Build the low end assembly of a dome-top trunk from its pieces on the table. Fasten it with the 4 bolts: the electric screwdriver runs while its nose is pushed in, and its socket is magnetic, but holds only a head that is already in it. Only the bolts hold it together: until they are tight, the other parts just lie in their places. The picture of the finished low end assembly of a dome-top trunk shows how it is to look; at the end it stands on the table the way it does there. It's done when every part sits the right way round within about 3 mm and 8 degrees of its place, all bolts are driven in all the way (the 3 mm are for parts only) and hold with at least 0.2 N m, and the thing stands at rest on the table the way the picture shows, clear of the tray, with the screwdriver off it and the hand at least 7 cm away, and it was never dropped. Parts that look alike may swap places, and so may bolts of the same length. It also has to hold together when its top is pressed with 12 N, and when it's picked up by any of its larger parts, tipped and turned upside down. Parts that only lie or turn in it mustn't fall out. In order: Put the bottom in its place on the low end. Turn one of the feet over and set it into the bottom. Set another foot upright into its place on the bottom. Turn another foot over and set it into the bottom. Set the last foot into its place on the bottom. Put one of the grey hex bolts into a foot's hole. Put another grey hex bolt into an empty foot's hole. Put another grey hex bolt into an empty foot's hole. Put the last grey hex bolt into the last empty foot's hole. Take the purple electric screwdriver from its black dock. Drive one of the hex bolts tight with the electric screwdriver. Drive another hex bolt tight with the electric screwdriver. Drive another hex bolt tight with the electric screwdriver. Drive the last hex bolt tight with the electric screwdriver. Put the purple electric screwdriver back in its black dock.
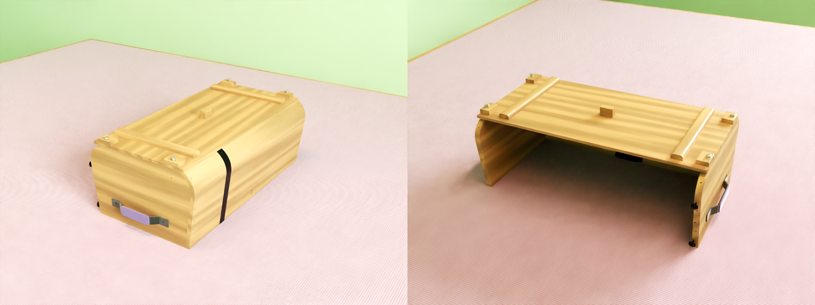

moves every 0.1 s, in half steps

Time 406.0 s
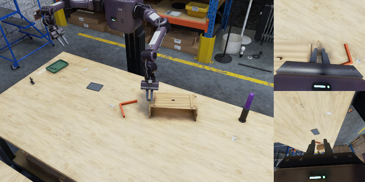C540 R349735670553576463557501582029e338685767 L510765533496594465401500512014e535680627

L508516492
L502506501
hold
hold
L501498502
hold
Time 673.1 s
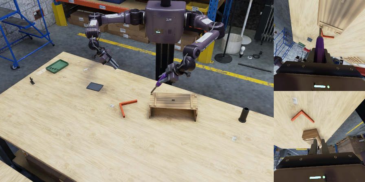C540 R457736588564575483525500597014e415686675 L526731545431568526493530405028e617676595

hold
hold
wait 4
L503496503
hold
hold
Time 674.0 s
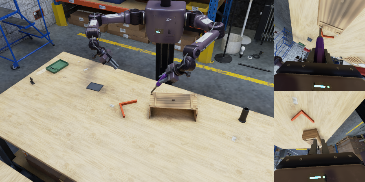C540 R457736588564575484525500597014e415686675 L526731545431568526493530405028e617676595

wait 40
L503496505
L503490505
L501484502501496498500
L497476497496490491500
L487470488492482483500e483468502
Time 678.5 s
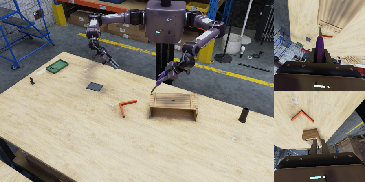C540 R457736588564575484525500597014e415686675 L525727544433572521500528404028e617674596

L469468475488470474500
L453472465484462467500
L444478461482460464500
L444484461484462465500
L452490463487466470500
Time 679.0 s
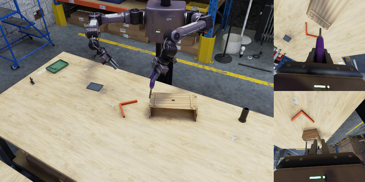C540 R457736588564575484525500597014e415686675 L512722535454589493536511407028e597663597

L466498472487474478500
L481504485491482487500
L495508495496490493500
hold
hold
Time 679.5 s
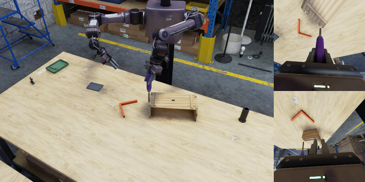C540 R457736588563576483525500597014e415686675 L506723530467593481550500413028e581662600

hold
hold
hold
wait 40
L505498503
L511504505
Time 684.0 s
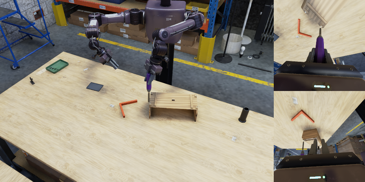C540 R457736588564575483525500597014e415686675 L506723530467593482549500413028e581662600

L515508506
L513510505
L509508504
hold
L505498505
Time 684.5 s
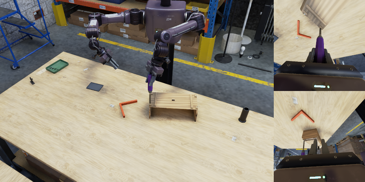C540 R457736588564575484525500597014e415686675 L508726530467593482549500413028e584663599

hold
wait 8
L503498503
hold
hold
hold
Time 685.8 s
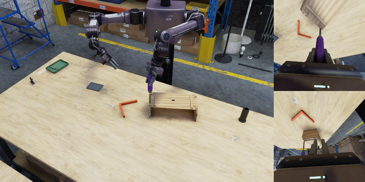C540 R457736588564575484525500597014e415686675 L508726530467593482549500413028e584663599

L503498505498500499500
hold
L503500503
L504502501
L503506503
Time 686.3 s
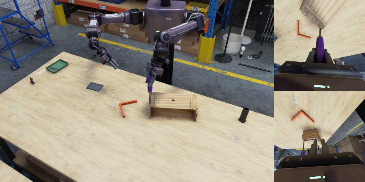C540 R457736588564575483525500597014e415686675 L508727530467593481549500413028e584663598

L503506503
L503506503
L503508503
L503510503
L503510503
